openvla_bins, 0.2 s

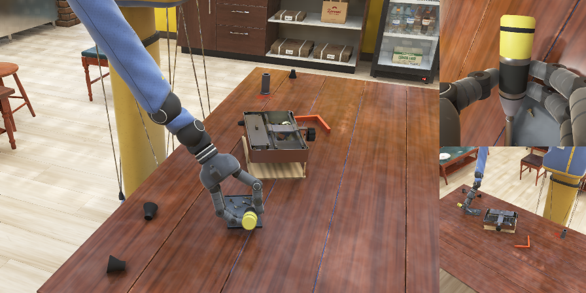R 79 175 1121, 59 81 2, -80 58 18, 31, tips 0 -26 177, 15 27 178, -15 27 178. Base. Camera 757, 1 -87 -48

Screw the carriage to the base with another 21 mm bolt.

128 124 134 128 128 128 27 128 128 128 128 128 128 128 128 128 128 128 128
